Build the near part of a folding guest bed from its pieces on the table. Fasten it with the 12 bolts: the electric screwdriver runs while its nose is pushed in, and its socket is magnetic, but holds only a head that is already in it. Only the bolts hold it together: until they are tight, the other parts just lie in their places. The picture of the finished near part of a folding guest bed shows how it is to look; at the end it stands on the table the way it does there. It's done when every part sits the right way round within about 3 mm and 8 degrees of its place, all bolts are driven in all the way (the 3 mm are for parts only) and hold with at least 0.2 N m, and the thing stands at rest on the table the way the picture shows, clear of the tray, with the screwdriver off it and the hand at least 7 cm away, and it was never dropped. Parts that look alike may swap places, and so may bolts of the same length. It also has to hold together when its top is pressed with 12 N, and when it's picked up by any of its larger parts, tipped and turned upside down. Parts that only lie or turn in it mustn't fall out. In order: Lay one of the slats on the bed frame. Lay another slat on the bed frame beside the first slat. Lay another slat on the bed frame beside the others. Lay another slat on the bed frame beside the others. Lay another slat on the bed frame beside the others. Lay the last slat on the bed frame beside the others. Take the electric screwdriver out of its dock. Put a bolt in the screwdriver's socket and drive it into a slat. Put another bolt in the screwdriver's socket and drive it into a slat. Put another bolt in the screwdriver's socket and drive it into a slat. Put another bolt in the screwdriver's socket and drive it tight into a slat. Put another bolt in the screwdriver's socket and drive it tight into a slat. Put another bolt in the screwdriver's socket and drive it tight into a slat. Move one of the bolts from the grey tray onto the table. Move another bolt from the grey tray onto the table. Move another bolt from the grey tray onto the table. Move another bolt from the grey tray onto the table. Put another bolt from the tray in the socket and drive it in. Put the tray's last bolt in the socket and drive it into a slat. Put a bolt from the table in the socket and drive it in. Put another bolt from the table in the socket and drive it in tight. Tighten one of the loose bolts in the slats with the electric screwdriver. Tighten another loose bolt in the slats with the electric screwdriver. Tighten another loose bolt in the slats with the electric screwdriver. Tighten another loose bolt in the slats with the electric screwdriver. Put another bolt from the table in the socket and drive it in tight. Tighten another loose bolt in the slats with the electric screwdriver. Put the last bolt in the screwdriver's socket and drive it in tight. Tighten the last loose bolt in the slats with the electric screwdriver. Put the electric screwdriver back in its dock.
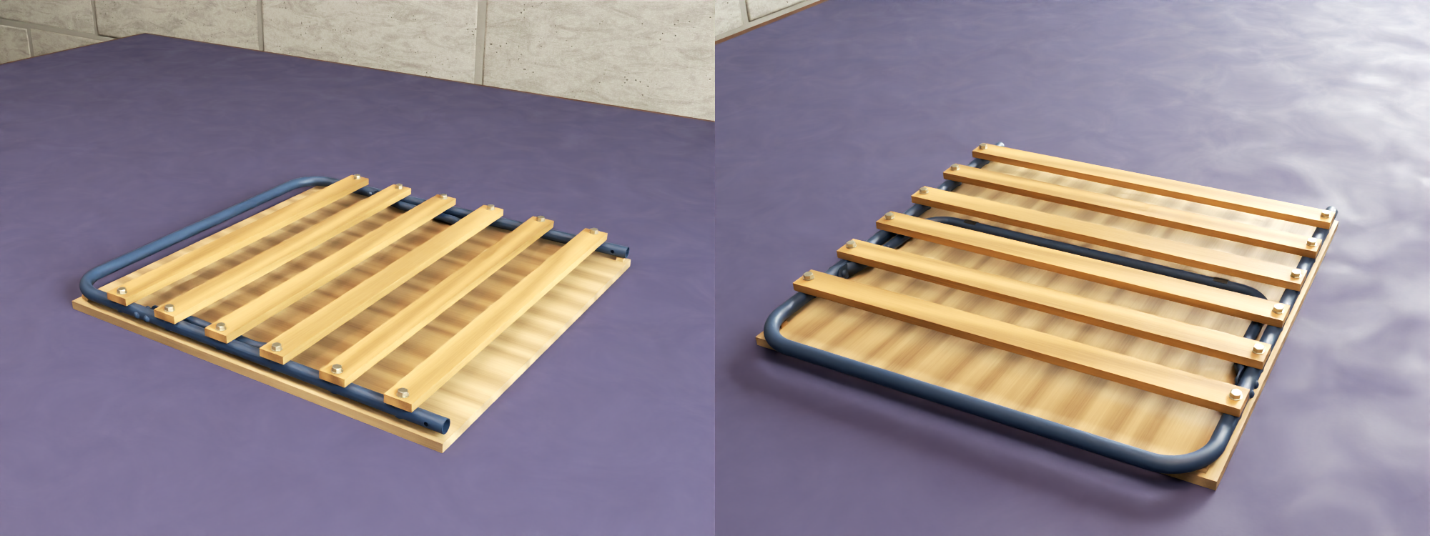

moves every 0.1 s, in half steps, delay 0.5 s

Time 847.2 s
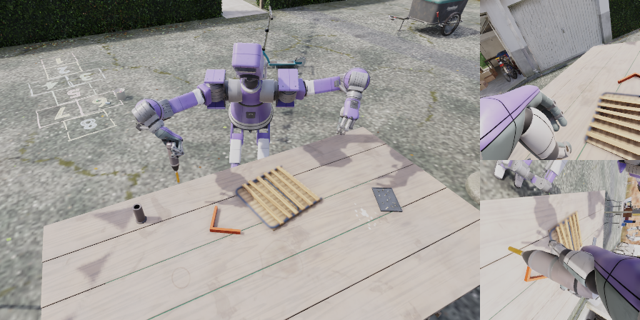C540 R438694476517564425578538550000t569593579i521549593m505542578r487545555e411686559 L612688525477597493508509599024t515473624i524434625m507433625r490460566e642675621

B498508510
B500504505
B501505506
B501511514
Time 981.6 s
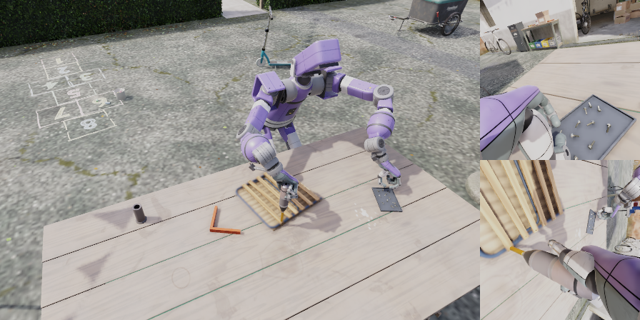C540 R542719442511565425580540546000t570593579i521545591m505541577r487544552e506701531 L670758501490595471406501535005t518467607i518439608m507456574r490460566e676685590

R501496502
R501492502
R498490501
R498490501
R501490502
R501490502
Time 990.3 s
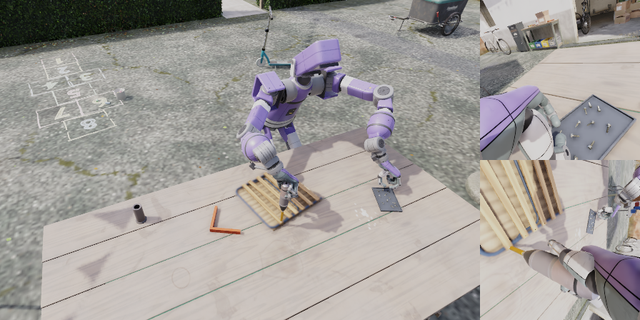C540 R542718442510565424579541545000t570593579i521545591m505541577r487544552e506701531 L670758501490595471406501535005t518467607i518439608m507456574r490460566e676685590

R501500502
R501500502
hold
R500500500
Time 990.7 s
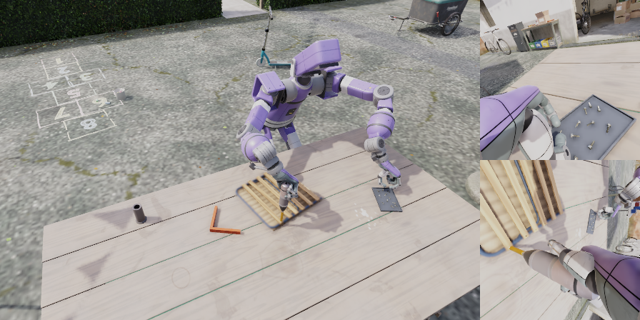C540 R543718442510565424579541545000t570593579i521545591m505541577r487544552e506701531 L670758501490595471406501535005t518467607i518439608m507456574r490460566e676685590

R500500500
R501502502
hold
R500498500
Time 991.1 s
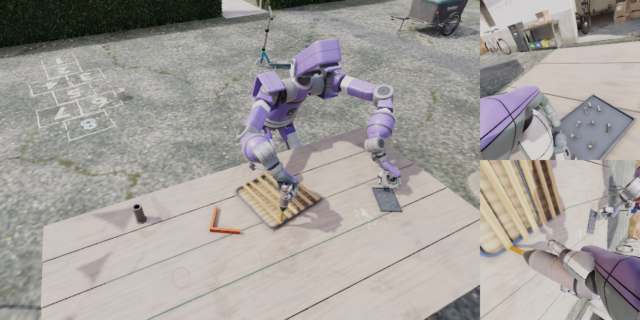C540 R543719442510565425579541545000t570593579i521545591m505541577r487544552e506702531 L670758501490595471406501535005t518467607i518439608m507456574r490460566e676685590

hold
hold
hold
hold
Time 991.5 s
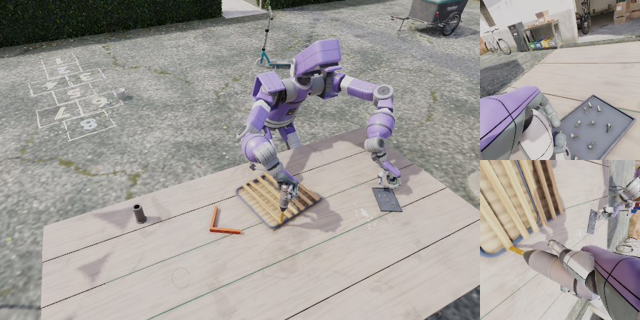C540 R543719442510565425579541545000t570593579i521545591m505541577r487544552e506702531 L670758501490595471406501535005t518467607i518439608m507456574r490460566e676684590

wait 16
R499498503
R501498502
R501500502
R503500501
R503502501
hold
R499500503i500497493
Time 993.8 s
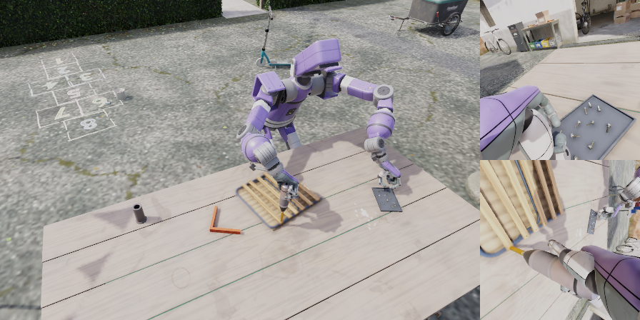C540 R543719442510565425579541546000t570593579i521545591m505541577r487544552e506702531 L670758501490595471406501535005t518467607i518439608m507456574r490460566e676685590

R496500500
R495500498
R498498496
R504498498
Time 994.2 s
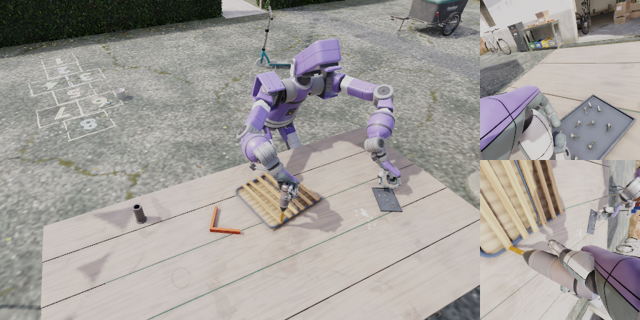C540 R543719442510565425579541546000t570593579i521545591m505541577r487544552e507702531 L670758501490595471406501535005t518467607i518439608m507456574r490460566e676685590

R507498501
R506498504
R500498504
R494500505
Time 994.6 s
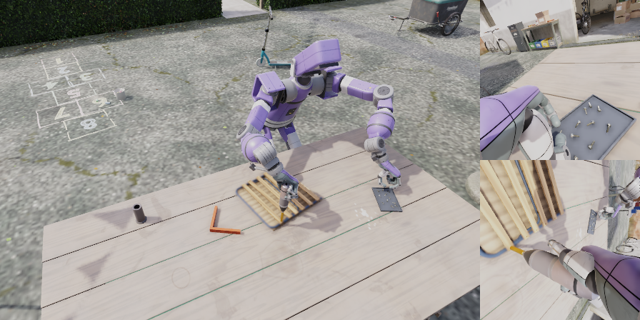C540 R543719442510565425579540546000t570593579i521545591m505541577r487544552e507701531 L670758501490595471406501535005t518467607i518439608m507456574r490460566e676685590

R494500501
R494500496
R499500494r500502497
R505500496
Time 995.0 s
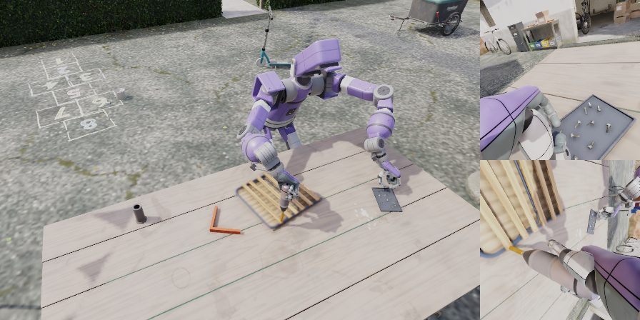C540 R544719442510565425579541546000t570593579i521544591m505541577r487544552e507702531 L670758501490595471406501535005t518467607i518439608m507456574r490460566e676685590

R509498500
R507498506
R501500506
R494500505
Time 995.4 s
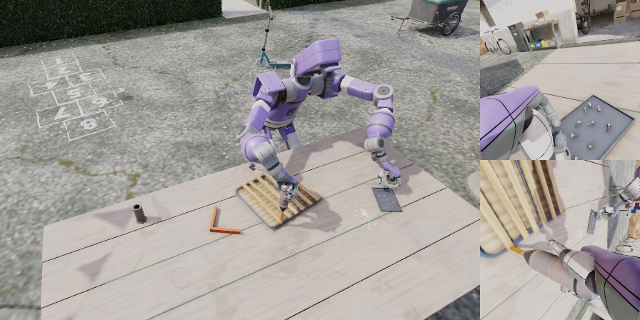C540 R542719442510565425579540546000t570593579i521545591m505541577r487544551e507701531 L670758501490595471406501535005t518467607i518439608m507456574r490460566e676685590

R491498500
R494500496
R500500496
R505500497
